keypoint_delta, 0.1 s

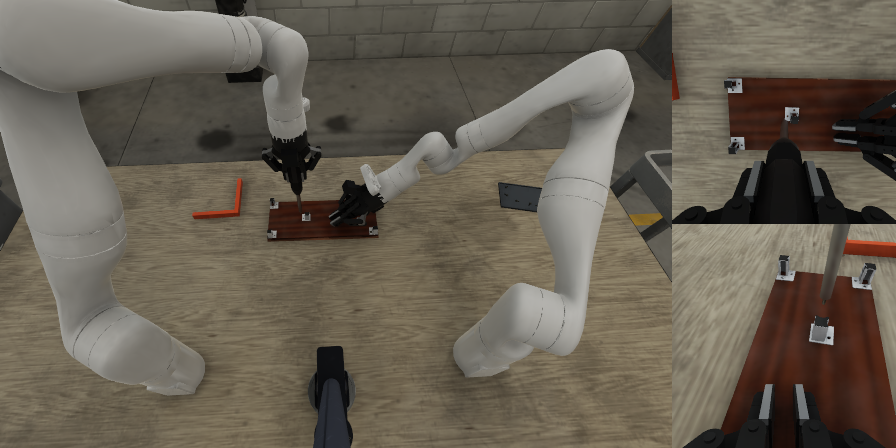R 6 771 525, -77 62 -18, -22 0 97, 13. L -99 602 539, -1 100 4, 100 0 6, 28. Camera 813, 0 84 55, 100 0 0

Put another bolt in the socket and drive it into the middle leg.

R500505499500500500500500500 L500502500473499499528499502
